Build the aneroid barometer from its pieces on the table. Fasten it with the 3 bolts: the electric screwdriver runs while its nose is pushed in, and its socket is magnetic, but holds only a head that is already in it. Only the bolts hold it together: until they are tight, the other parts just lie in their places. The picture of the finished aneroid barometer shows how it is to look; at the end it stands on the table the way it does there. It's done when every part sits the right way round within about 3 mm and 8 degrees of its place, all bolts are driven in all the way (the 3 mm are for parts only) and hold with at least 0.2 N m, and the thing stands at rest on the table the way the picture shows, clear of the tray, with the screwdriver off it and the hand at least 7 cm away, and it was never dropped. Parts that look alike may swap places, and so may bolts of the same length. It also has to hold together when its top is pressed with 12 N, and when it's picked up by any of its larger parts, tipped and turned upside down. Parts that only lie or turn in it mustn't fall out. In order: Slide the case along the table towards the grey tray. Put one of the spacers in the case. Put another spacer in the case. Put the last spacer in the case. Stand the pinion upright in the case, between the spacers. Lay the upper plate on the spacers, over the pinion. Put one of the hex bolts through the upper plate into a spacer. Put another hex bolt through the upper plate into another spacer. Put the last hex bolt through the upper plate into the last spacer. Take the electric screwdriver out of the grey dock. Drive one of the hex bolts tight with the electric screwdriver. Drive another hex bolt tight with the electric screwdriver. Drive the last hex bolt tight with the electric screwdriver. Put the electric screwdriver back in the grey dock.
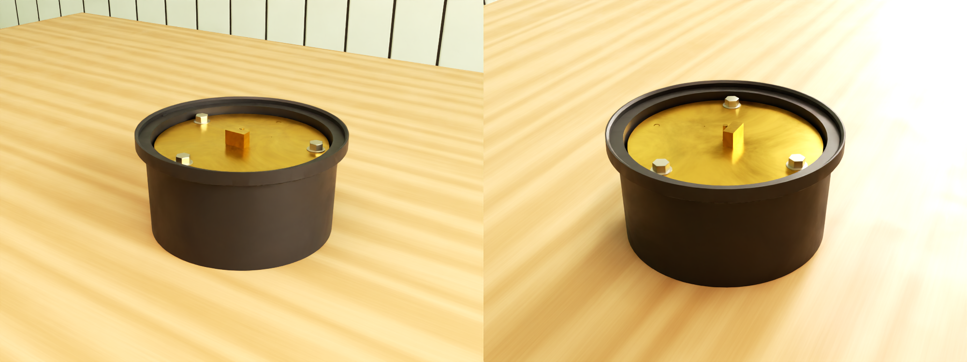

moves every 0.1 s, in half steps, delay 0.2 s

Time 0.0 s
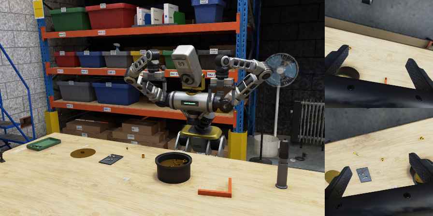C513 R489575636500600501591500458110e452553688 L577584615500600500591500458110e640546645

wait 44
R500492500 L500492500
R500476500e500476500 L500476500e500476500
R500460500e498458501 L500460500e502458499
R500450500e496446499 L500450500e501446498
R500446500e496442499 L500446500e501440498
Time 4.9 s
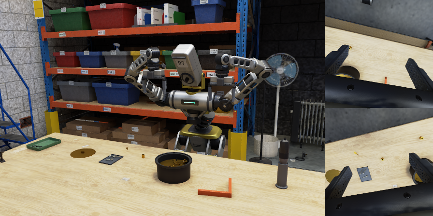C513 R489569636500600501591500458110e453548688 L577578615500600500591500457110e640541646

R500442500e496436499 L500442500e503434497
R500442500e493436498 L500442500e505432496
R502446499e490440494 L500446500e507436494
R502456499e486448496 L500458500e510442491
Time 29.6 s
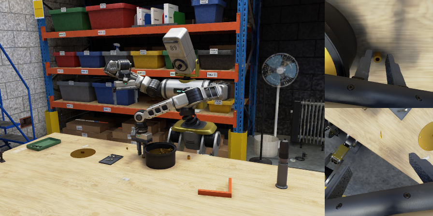C513 R447587640501600501409501458110e418543705 L470651604499600500421500561027e538570595

hold
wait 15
L500498500
L500494500
L501476498
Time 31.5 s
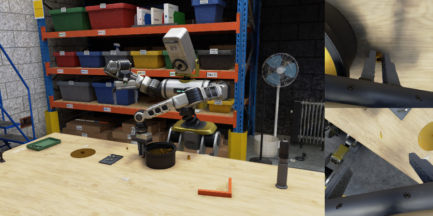C513 R447587640501600501409501458110e418543705 L470651604499600500421500561014e538570595

L501458498
L499438498
L498424499
L502420499502498499500
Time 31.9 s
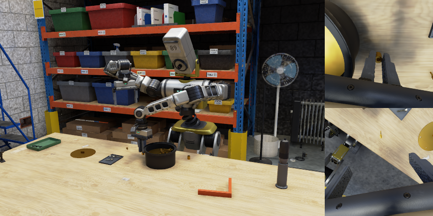C513 R447587640501600501409501458110e418543705 L471642604499600499421500561014e539565595

L508424498502494499500
L522440498499482498500
L539458497499470498500
L554480493500454500500e549460482
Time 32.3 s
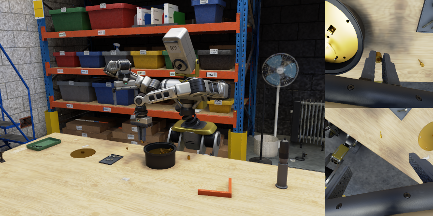C513 R447587640501600501409501458110e418543705 L473626604500600500417500556014e543556594

L566496490500442500500
L570506489500440500500
L565510488500442500500
L551518490501456498500
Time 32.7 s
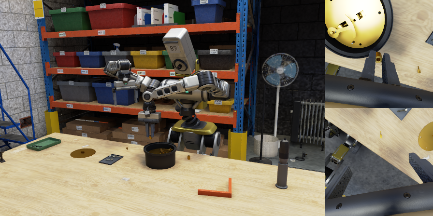C513 R447587640501600500409501458110e419543705 L486624602499600499402499519014e555548590

L533528493501472498500
L516538498500486500500
L506542500
L502536501
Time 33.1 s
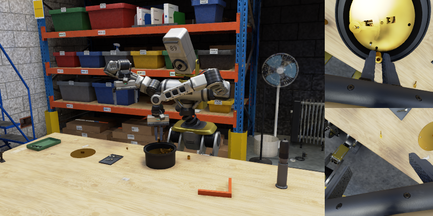C513 R447587640501600500409501458110e419543705 L494629600500600500400500496014e560548588

L500528500
L500518500
L500510500
hold
